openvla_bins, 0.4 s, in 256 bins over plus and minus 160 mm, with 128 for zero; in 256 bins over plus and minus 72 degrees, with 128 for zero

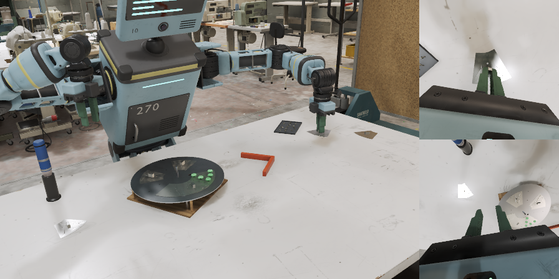R -351 -58 1100, 6 92 40, 50 -37 78, 30. L 442 -42 1489, 7 92 39, 29 36 -89, 7. Base. Camera 645, -6 -92 -39

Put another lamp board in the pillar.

128 128 128 128 128 128 69 73 126 99 130 169 146 0 128 128 128
